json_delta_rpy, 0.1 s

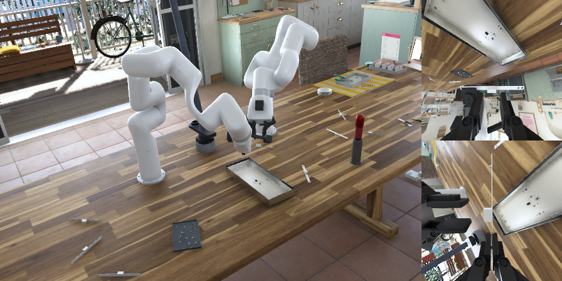R 390 -42 191, -49 51 -71, 49 -51 -71, 2. L 383 33 216, 50 -51 -70, 72 70 1, 27. Camera 1476 -857 920, -76 46 -46, 55 83 -8

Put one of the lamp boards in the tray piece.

{"right": {"position": {"x": 0.0, "y": 0.1, "z": 0.0}, "grip": 0.00}, "left": {"position": {"x": 3.6, "y": -3.4, "z": -5.6}}}
